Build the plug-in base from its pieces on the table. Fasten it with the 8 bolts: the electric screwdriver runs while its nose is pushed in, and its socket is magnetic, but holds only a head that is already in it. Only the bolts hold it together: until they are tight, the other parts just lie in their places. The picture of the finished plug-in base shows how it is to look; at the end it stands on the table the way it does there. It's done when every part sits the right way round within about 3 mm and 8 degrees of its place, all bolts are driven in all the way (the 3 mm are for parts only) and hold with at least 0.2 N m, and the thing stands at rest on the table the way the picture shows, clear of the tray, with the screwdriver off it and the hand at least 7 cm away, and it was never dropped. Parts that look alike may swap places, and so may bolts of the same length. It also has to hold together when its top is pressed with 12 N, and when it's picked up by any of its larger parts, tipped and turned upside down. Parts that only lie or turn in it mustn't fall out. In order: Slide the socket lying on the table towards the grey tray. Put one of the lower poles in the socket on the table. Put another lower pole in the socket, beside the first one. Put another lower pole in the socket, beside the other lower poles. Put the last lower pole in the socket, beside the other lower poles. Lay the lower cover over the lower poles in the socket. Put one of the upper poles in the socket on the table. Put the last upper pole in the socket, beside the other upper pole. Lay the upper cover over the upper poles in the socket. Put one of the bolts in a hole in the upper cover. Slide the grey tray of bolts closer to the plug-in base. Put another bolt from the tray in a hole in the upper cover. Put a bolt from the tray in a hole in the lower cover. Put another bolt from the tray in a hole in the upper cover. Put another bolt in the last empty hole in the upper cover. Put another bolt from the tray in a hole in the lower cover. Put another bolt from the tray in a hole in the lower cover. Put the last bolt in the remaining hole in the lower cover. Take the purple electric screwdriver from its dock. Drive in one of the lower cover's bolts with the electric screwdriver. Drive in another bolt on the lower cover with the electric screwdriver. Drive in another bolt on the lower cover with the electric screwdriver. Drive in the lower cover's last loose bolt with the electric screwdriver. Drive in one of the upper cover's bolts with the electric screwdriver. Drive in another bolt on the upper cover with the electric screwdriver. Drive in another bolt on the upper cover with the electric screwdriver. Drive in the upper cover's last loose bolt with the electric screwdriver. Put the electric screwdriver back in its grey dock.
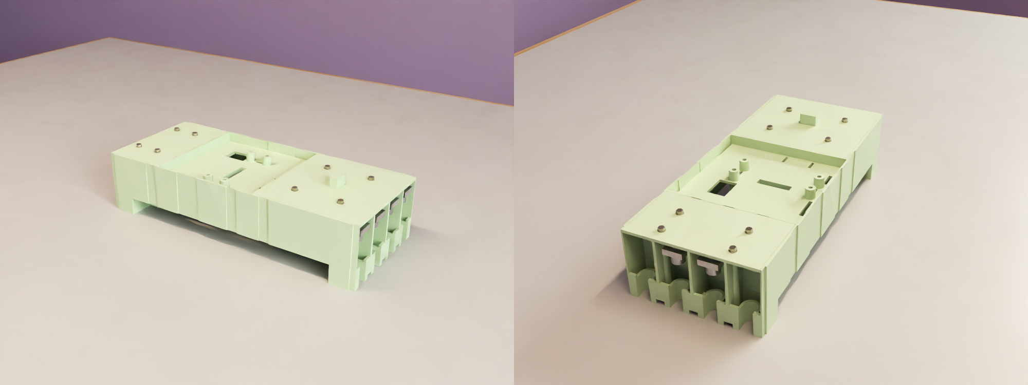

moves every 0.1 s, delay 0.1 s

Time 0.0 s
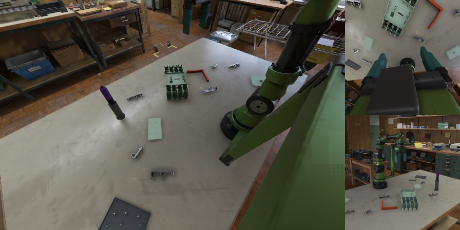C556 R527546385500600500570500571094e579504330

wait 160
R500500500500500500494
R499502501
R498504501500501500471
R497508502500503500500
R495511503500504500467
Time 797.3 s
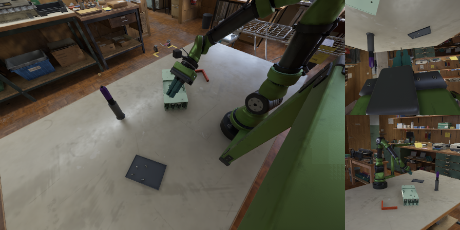C556 R502590336445564447572505431006e581503328

R516511532487501510500
R517512530487501510500e498516551
R516514528486501510500
R516518527486501509500
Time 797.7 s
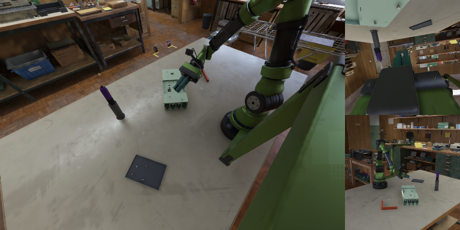C556 R509595349436542436571501429006e579508347

R515522524488500508500
R512524519491500507500
R509524513493500505500
R505521507
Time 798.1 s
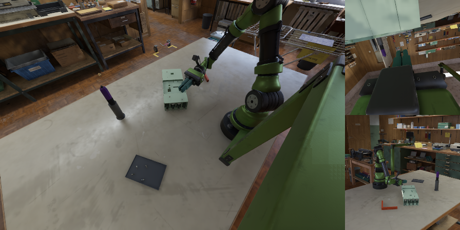C556 R515604359431523431570497429006e580521370

R501517502
R500511500
R500505499
R500502500
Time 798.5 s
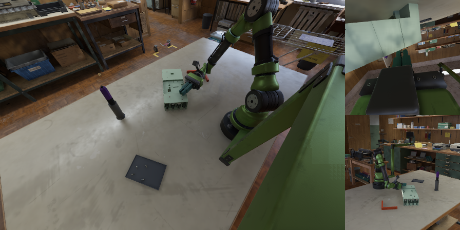C556 R516610360431521431571497429006e580528377

hold
R500500500
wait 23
R499501499
R499503499
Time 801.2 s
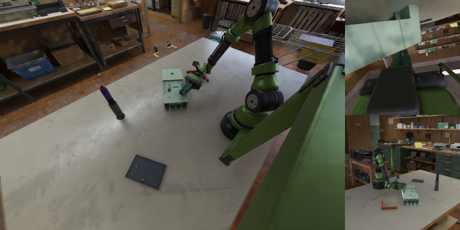C556 R516611360431521431571497429006e580528377

R500503499
R500503500
R500503500
R500504501
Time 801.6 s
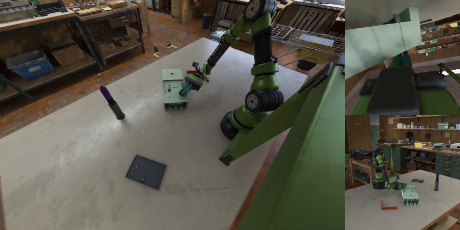C556 R515612360431521430571497429006e580529378

R500500500
hold
hold
hold
